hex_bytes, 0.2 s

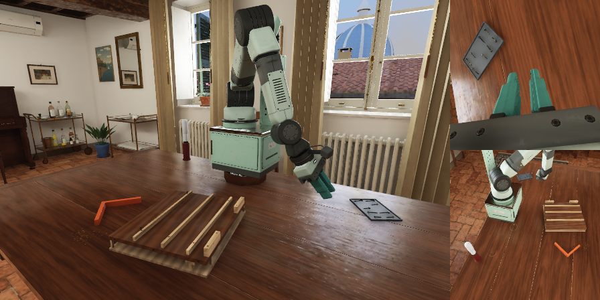R 308 304 680, 59 80 -7, -58 36 -73, 19. Camera 406, 0 24 97, 100 1 0

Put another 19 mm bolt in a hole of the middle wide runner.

8EB6C29C58738A0589CC8
